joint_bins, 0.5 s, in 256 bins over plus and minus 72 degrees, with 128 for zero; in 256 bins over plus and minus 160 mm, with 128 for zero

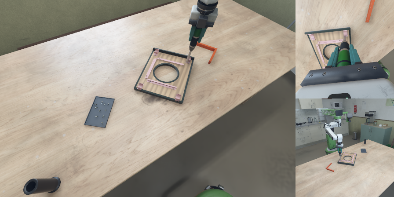R joints 63 99 -113 65 -75 70 45, 854 -310 183, 4 -5 -100, -72 -69 0, 31. Torso joints 412. Base. Head -31 59. Camera 500 160 557, 44 -27 -86, -52 -85 0

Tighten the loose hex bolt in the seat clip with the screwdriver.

128 128 128 128 128 128 128 1 128 128 128 128 128 128
